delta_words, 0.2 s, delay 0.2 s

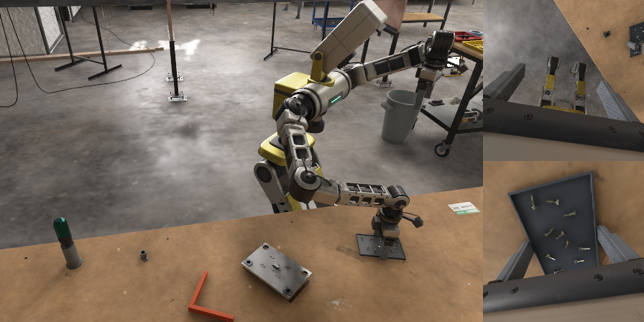R 492 913 845, 1 100 0, -12 0 -99, 96. L 654 526 1169, 1 100 0, -63 0 -78, 110. Base. Camera 925, 1 57 82, 100 -2 0

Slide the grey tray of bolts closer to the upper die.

R left 52 up 2 away 34 ccw 6 close 10 L away 1 tipaway 0 B500500500
